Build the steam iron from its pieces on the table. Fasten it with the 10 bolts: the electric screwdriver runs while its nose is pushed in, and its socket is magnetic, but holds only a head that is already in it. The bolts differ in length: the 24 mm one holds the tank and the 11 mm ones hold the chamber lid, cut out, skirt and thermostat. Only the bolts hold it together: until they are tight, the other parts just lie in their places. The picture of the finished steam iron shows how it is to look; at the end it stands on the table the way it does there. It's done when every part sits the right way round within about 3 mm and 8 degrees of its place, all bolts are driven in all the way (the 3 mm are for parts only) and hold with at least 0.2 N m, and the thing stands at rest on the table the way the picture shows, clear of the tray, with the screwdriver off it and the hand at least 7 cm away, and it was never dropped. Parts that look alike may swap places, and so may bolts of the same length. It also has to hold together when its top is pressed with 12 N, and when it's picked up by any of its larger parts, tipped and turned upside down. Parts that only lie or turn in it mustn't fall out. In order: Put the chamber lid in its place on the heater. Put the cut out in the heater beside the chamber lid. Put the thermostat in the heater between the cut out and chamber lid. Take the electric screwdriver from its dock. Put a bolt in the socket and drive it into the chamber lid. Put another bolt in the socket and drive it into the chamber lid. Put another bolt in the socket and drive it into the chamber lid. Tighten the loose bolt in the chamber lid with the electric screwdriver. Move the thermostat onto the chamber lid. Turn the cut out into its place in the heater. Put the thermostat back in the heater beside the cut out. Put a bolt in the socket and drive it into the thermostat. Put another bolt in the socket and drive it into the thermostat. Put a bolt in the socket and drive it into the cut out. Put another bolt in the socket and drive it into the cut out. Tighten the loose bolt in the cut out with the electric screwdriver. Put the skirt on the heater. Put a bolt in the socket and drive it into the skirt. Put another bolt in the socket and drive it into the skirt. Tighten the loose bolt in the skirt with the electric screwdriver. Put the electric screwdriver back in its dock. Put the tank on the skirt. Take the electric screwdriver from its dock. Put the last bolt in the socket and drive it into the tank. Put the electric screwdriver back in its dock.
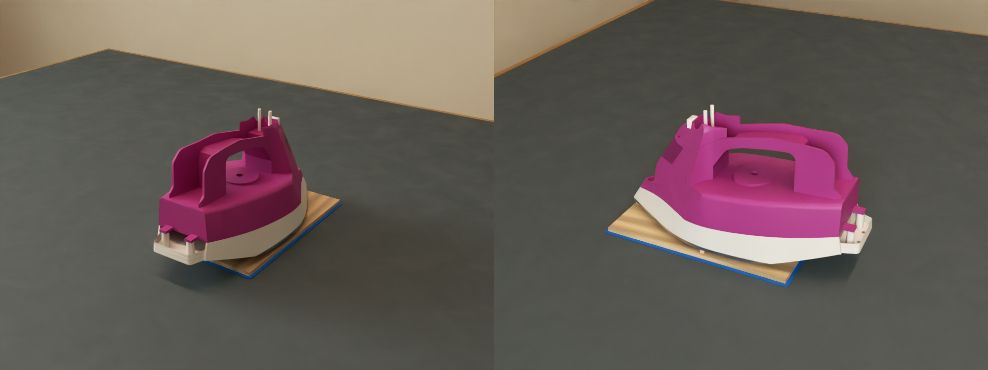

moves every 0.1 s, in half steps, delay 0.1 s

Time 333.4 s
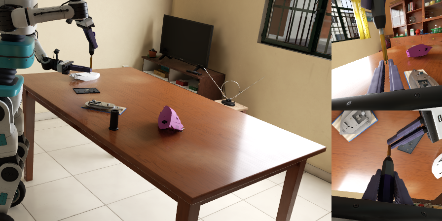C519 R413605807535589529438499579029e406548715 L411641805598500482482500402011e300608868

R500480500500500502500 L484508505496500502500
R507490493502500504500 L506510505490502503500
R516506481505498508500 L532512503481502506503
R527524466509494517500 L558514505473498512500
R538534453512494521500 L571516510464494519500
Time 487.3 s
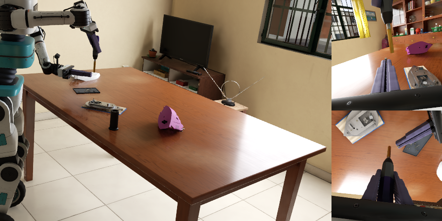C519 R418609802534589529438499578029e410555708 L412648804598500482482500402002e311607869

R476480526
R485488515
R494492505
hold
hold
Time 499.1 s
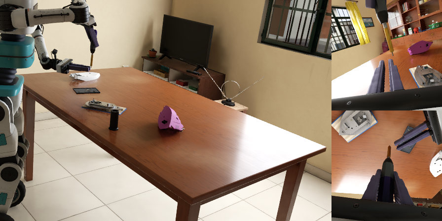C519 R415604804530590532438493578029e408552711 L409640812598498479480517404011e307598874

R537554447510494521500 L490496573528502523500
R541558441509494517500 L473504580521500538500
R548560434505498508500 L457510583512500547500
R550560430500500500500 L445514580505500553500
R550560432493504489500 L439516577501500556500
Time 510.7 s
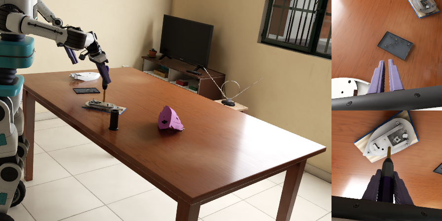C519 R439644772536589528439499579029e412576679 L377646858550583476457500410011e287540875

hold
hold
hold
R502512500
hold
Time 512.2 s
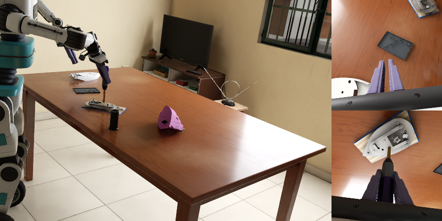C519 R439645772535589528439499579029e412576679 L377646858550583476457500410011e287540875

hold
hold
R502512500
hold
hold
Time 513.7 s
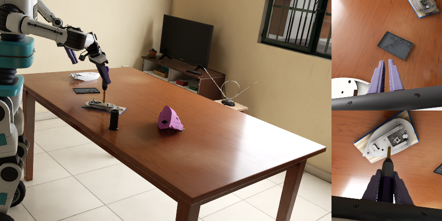C519 R439645772536589528439499579029e412576679 L377646858550583476457500410011e287540875

R500510500
hold
hold
hold
hold
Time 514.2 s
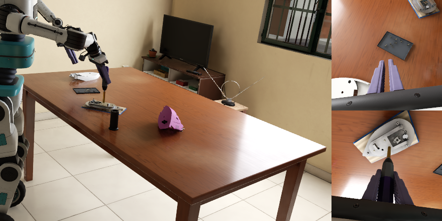C519 R439645772535589529438499578029e412576679 L377646858550583476457500410011e287540875

hold
hold
hold
hold
hold
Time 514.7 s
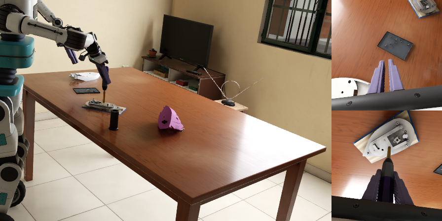C519 R439645772536589528439499579029e412576679 L377646858550583476457500410011e287540875

hold
hold
hold
hold
hold
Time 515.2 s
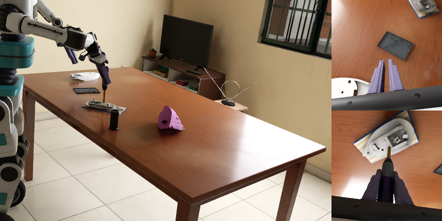C519 R439645772536589528439499579029e412576679 L377646858550583476457500410011e287540875

hold
hold
R500504500
R500496500
R500482496
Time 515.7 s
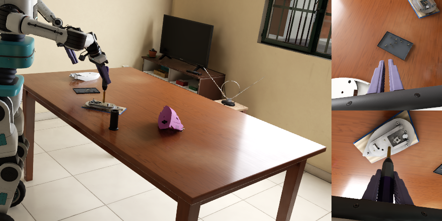C519 R439645772536589528439499579029e412576679 L377646858550583476457500410011e287540875

R499470492
R496462482
R492472473
R494490471
R494504471
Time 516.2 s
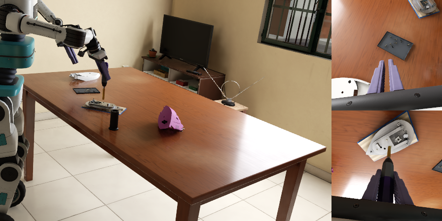C519 R438639768536589529439499579029e412573674 L377646858550583476457500410011e287540875

R494508481
R497506492
R498504498498500502500
hold
hold
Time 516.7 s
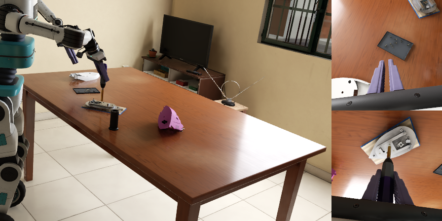C519 R437640764535589529439499579029e411573671 L378646858550583476457500410011e287540875

hold
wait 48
R500500500
R500504500
R500508500
R502510500
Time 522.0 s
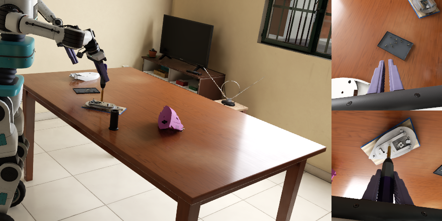C519 R437641764535589528439499579029e411573671 L378646858550583476457500410011e287540875

R502510500
R500512500
R498512500
R498512500
R498516500
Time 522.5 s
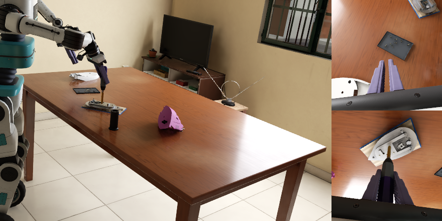C519 R438643764535589528439499579029e411575671 L377646858550583476457500410011e287540875

R500514500
R498514500
hold
hold
R496514498502500502500
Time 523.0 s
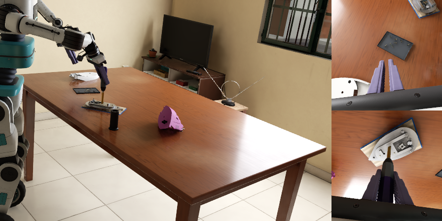C519 R438644764536589528439500579029e411575672 L377646858550583476457500410011e287540875

hold
hold
hold
hold
hold
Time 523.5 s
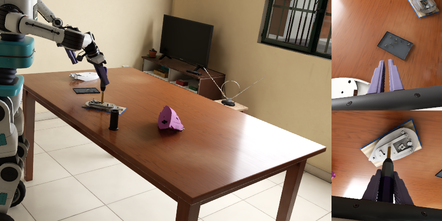C519 R438644764536589528439500579029e411575671 L377646858550583476457500410011e287540875

hold
hold
hold
hold
hold
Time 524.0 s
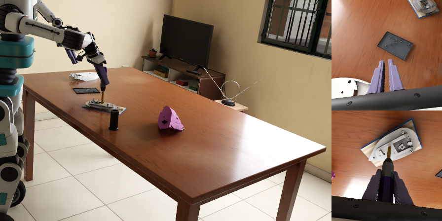C519 R438644764536589528439500579029e411575671 L377646858550583476457500410011e287540875

hold
R498516500
hold
hold
hold
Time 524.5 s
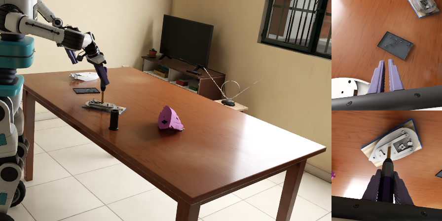C519 R438644764536589528439500579029e411575671 L377646858550583476457500410011e287540875

hold
hold
hold
hold
hold
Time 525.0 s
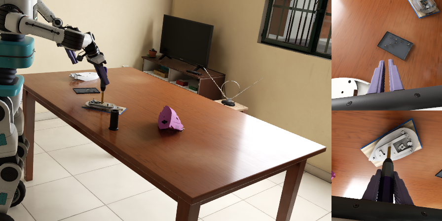C519 R438644764536589528439500579029e411575671 L377646858550583476457500410011e287540875

hold
hold
hold
hold
hold
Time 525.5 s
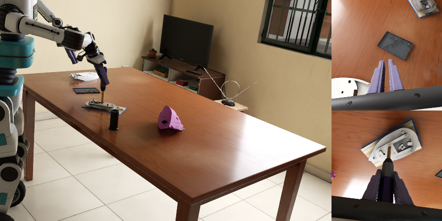C519 R438644764536589528439500579029e411575671 L377646858550583476457500410011e287540875

hold
hold
hold
hold
hold
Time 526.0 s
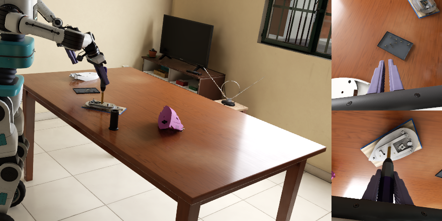C519 R438644764536589528439500579029e411575671 L377646858550583476457500410011e287540875

hold
hold
hold
hold
hold
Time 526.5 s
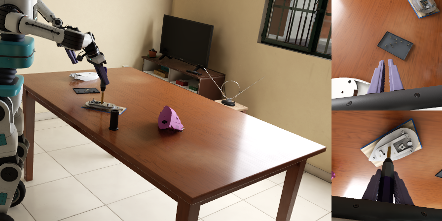C519 R438644764536589528439500579029e411575671 L377646858550583476457500410011e287540875

hold
hold
hold
hold
hold
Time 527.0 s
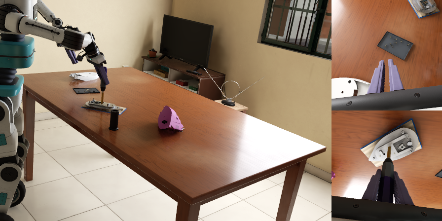C519 R438644764536589528439500579029e411575671 L377646858550583476457500410011e287540875

hold
hold
hold
hold
R496512502
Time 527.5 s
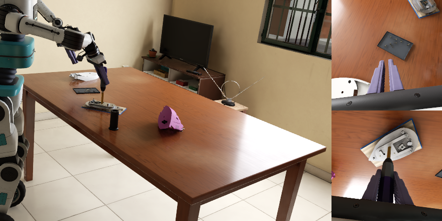C519 R438644764536589528439500579029e411575671 L377646858550583476457500410011e287540875

R496508502
R498502502
R498498500
R498500500
hold
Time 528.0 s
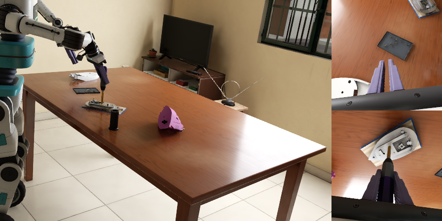C519 R437644764536589528439500579029e411575671 L377646858550583476457500410011e287540875

R498502500
hold
hold
hold
hold
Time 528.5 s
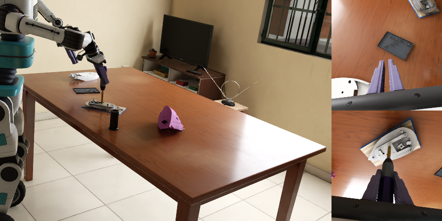C519 R437643764536589529439499579029e411575671 L377646858550583476457500410011e287540875

hold
hold
hold
hold
hold
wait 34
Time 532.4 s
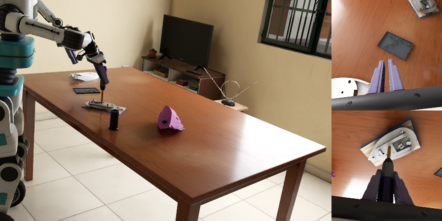C519 R437643764536589529439499579029e411575671 L377646858550583476457500410011e287540875

hold
hold
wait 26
R498504498
R496508496
R496512496
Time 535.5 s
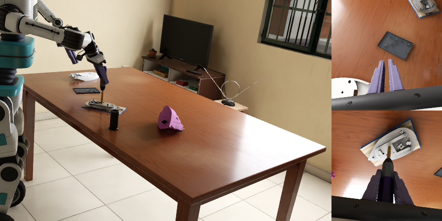C519 R437644764536589529439499579029e411575671 L377646858550583476457500410011e287540875

R498512496
hold
hold
hold
R500508496
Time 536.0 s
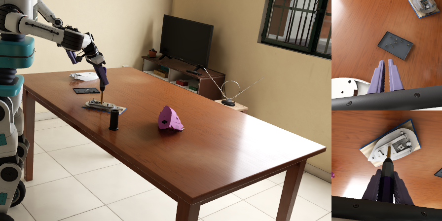C519 R437645764536588529439499579029e410576670 L377646858550583476457500410011e287540875

R500510496
hold
hold
R500508498
hold
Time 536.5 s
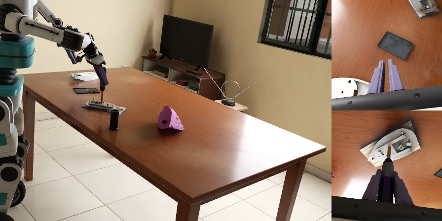C519 R437645764536588530439499579029e410576670 L377646858550583476457500410011e287540875

R500510498
hold
hold
hold
R500510498
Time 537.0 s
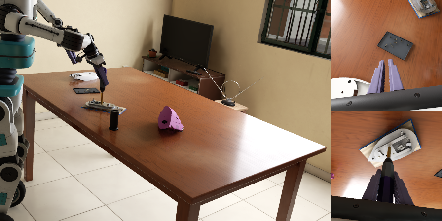C519 R437645764536589529439499579029e410576670 L377646858550583476457500410011e287540875

hold
hold
hold
R502508498
hold
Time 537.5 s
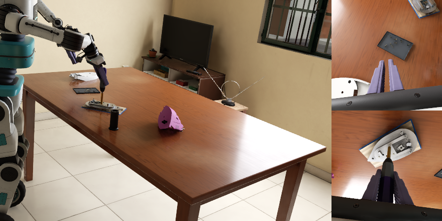C519 R437645764536589529439499579029e410576670 L377646858550583476457500410011e287540875

hold
hold
hold
R502510498
R502510500
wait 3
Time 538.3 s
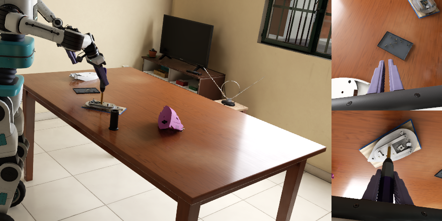C519 R437646764535589529439499579029e411576671 L377646858550583476457500410011e287540875

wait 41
L502500498
R502502498 L507502491498500502500
R502492498 L514502481495500506506
R503476494 L523504462491502509500
R501458488 L535506441487504511505
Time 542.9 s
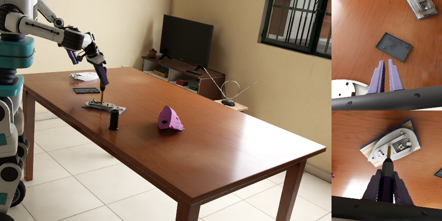C519 R437644764535589529439499579029e411575670 L379647855548584474457496410011e289541875

R500436472498502500500 L540508427485504513500
R499432460 L543510421485502515500
R497434444500504500500 L547512418485502517500
R496434433500504500500 L549512416486500517504
R496438431500504500500 L547514416490498517500
